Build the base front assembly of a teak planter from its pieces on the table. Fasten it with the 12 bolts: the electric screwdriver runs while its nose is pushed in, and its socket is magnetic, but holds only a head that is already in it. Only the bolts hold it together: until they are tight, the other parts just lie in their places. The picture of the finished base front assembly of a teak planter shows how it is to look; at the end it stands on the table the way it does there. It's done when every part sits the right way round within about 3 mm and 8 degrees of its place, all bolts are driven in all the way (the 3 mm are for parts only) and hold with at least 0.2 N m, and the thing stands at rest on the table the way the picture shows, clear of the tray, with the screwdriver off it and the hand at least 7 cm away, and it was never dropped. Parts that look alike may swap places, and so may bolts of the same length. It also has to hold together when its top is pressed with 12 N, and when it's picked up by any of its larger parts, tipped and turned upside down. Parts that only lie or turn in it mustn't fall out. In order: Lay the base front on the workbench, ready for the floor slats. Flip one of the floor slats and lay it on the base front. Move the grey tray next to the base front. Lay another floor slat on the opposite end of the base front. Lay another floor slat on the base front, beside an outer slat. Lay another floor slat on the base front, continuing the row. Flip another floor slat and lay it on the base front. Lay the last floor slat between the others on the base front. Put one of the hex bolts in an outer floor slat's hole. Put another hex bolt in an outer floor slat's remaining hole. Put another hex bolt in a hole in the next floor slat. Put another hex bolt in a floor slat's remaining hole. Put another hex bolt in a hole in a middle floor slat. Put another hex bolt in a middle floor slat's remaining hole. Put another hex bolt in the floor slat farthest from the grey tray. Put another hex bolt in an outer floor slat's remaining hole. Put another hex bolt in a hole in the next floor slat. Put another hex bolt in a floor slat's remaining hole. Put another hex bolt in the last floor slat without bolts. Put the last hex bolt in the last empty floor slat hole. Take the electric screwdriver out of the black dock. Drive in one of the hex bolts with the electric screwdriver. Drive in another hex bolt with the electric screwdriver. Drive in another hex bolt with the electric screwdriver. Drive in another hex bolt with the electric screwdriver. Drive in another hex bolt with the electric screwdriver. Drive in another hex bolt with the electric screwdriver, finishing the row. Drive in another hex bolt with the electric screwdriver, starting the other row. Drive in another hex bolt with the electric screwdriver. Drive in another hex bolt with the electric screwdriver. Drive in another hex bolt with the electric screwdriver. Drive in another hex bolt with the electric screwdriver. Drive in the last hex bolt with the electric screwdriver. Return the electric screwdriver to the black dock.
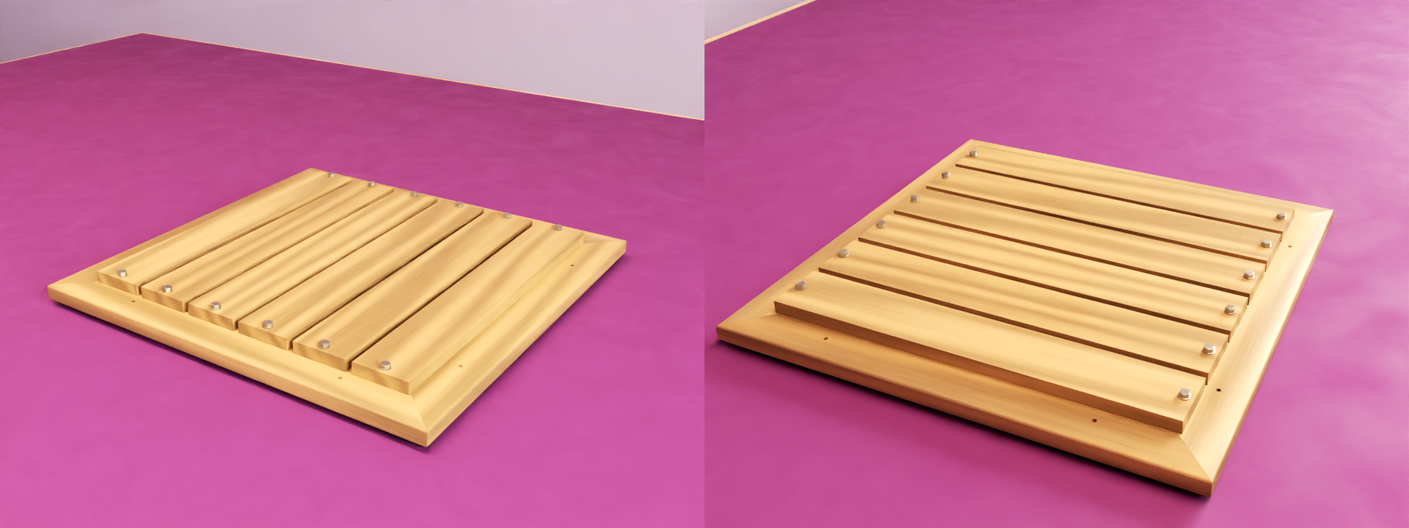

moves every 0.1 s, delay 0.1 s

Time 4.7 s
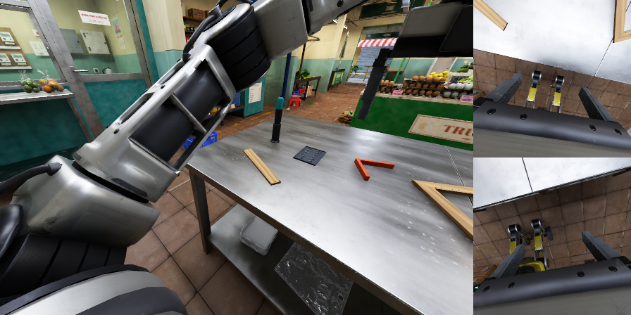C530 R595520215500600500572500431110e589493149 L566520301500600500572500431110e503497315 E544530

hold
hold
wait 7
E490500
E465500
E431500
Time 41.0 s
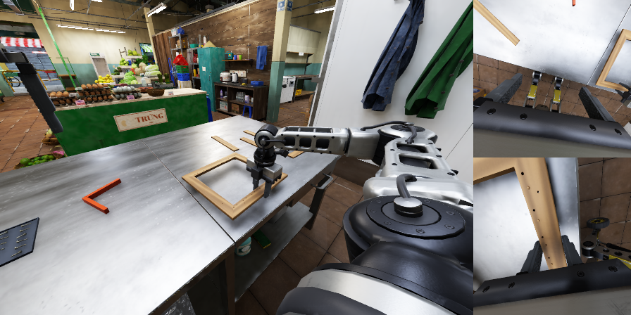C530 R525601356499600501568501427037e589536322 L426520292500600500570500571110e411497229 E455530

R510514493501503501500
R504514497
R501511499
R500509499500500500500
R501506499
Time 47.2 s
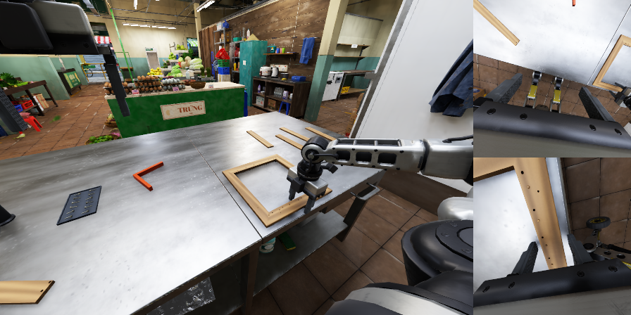C532 R570608337500600501537501407058e617534285 L454519314500600500590500543110e418496260 E475533

E652520
E643519
E624516
E595512
E559507
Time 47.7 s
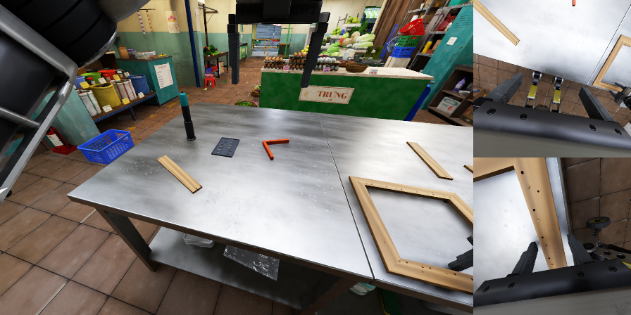C538 R628605260501600501463501407058e626532190 L527517323500600500595500469110e464494308 E518538

hold
hold
hold
hold
hold
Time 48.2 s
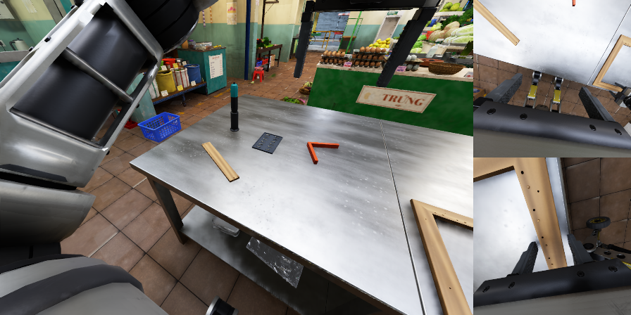C539 R632605241501600501450501414058e619532172 L541517319500600500589500455110e477494313 E527539

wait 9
L500500500500500500460
R500498500 L499502501500499500460
R500496500 L496505503500498500468
R500489500 L490511509500494500500e484498505
R500480500 L482519516500490500500e473495506
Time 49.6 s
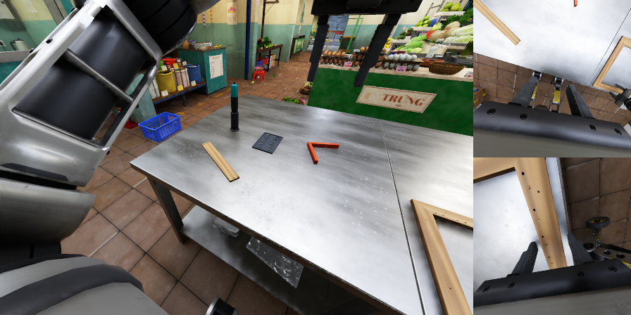C539 R632604241501600501450501414058e619532172 L540518319500600500590500457058e476494314 E527539

R498473502 L475526521500486500500e466495506
R496471504 L472531524500484500500e464501508
R491471511 L471532525500484500500
R483473519 L470533525499483500500
R476475526 L470534526499483500500
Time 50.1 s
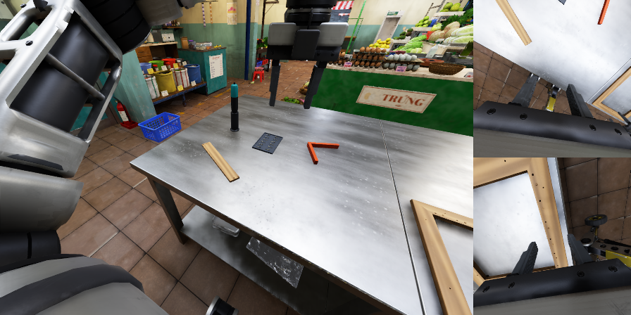C539 R629589244501600501450501414058e619531172 L526533331500600500599500483058e459494318 E527539

R473476530 L470533526500483500500
R472476532 L470533525501483500500e471514505
R471476532e511505539 L470533525500483500500
R471476532 L470533525500484500500
R471477532 L470534526500484500500
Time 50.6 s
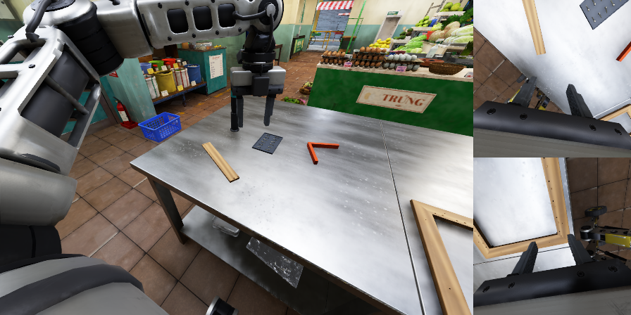C539 R613575262501600501450501414058e625536192 L509554346500600500598500518058e441505323 E527539

R473478530 L470534526500483500500
R475479528e501494540 L470533526500483500500
R481484521 L471530524500484500500e483519500
R488491513e500491517 L474528522500485500500
R495497506 L481522517500489501500
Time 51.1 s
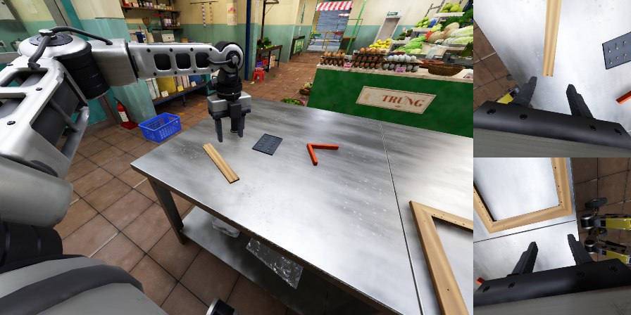C539 R601566274501600500450501414058e626534211 L493570359500600499589500546058e431514323 E527539

L489510510501493500500
L495506504
hold
hold
hold
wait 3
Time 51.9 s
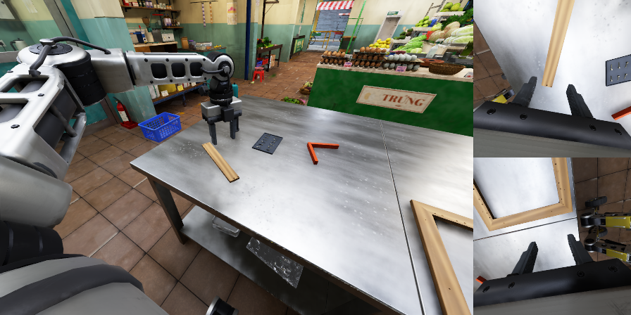C539 R601566275500600501450501414058e626533211 L490574362500600500586500551058e429516323 E527539

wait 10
L499500500
L498503501
L497507504
L494517509
L491526514
L488533518500499500500
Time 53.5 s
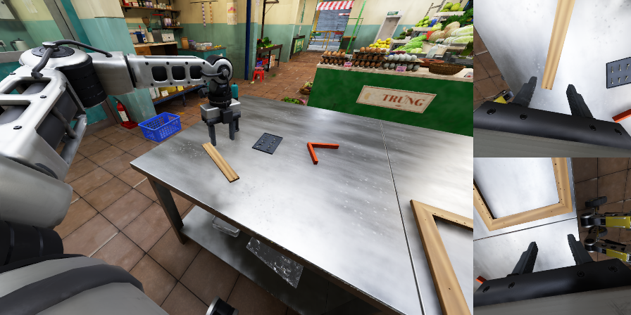C539 R601566275500600501450501414058e626533211 L488579365500600500586500552058e429519324 E527539

L486536520
L487536519
L489533518
L492523513
L495513507
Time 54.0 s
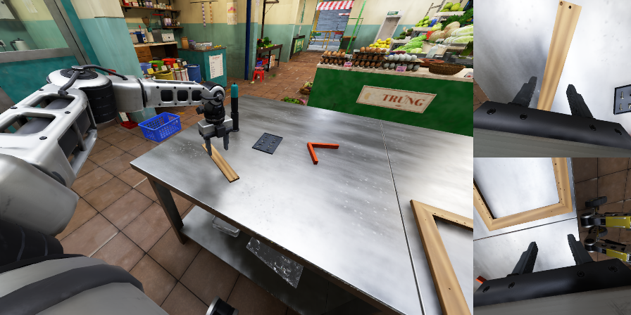C539 R601566275500600501450501414058e626533211 L482597374500600499585500552058e431527325 E527539

hold
hold
hold
L500500500
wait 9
L500501500
L500502500
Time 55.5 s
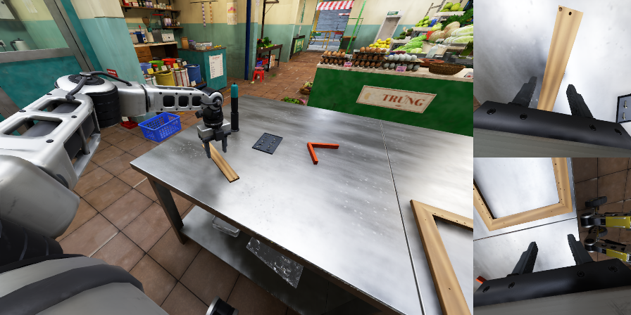C539 R601566275500600501450501414058e626533211 L481599375500600500585500552058e431528325 E527539

L500504500
L501506500
L501510500
L500512500
L500511500
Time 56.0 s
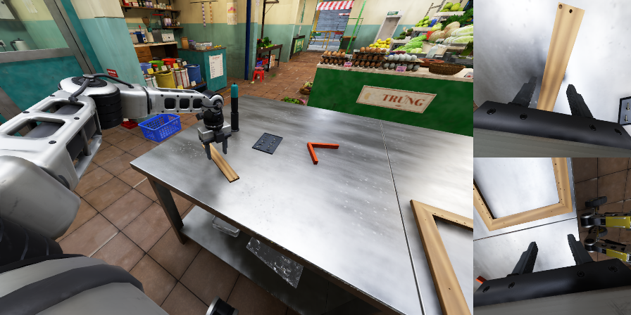C539 R601566275500600501450501414058e626533211 L481602375500600500585500552058e432529326 E527539

L500508500
L500505500
L499503500
hold
hold
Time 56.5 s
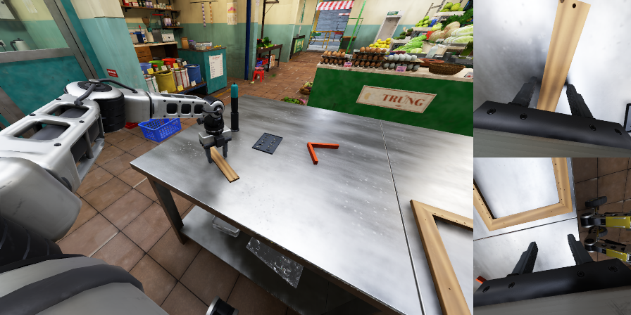C539 R601566275500600501450501414058e626533211 L481606375500600500585500552058e432531326 E527539

L500500500500500500460
L500500500500500500460
L500500500500500500460
L500500500500500500490
L500500500500500500490
L500500500500500500490
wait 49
R499500500500499501500 L500498500
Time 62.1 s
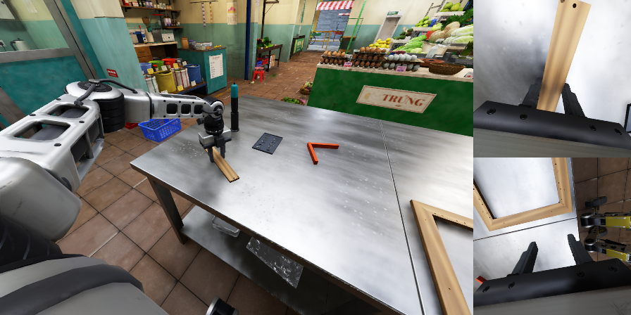C539 R601566275500600501450501414058e626533211 L481606375500600500585500552038e432531326 E527539

R498499501500498502500 L500495500
R497498503502496504500 L500488500
R495497505504493506500 L501480500
R493496506506489509500 L502474500
R491496507507487510500 L503471498500501499500
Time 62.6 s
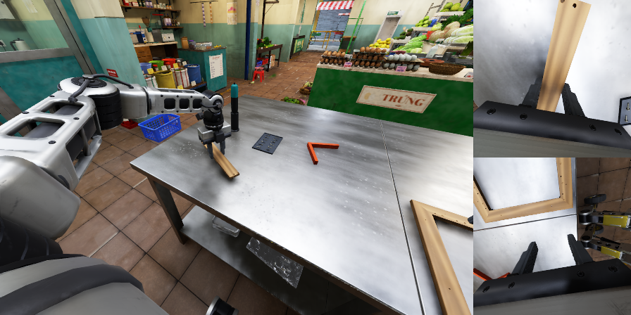C539 R598564277491599505459501409058e626534210 L481598375500600500585500552038e431528325 E527539

R491495508508487510500 L507473495498503496500
R490495509508487510500 L513477491496505493500e497491498
R491495509509487510500 L519482488495507490500
R491495508509488510500 L524484485495509487500
R491494508510488510500 L526485483494510486500
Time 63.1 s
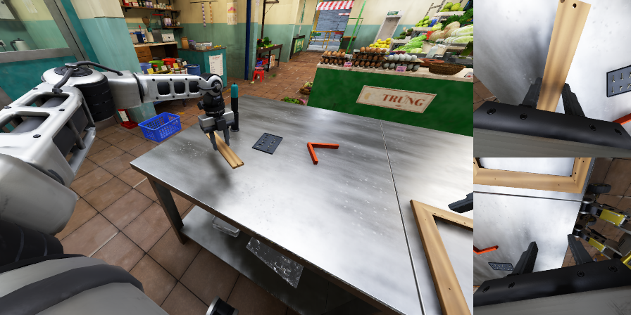C539 R594562281471594516481510402058e626535207 L489586370515599493590490543038e429525324 E527539

R490494508510488509500 L526485483495510485500
R491494508511488509500 L526485484495509485500
R491494508512488509500 L526484484496509485500
R491494508512489508500 L526484484496509485500
R491494508512489508500 L525485484497509484500
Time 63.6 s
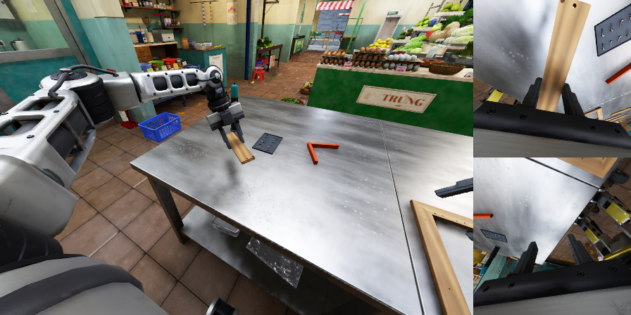C539 R588559286451584525500529404058e626538205 L503578361538590481590468529038e428527324 E527539

R491493508513489508500 L525485484497509484500
R491493508513490508500 L525485483498508484500
R491493508514491507500 L525484483498508483500e499504500
R492493508514491507500e500503496 L524484484498508483500
R492493508515491507500 L525483485499507483500
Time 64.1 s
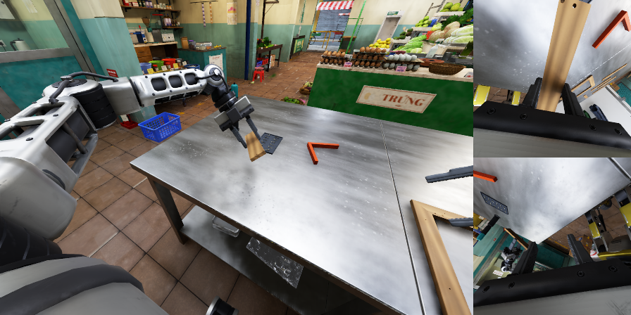C539 R584555290437570533511550414058e626541204 L515570353558576471582445518038e427529324 E527539

R492493508515491507500 L526483484499506483500
R492493508515492507500 L525483484499506483500
R492492508515493507500 L524483484500506483500
R492492508516493506500 L524483484501506483500
R492493508516494506500 L524483484501505483500
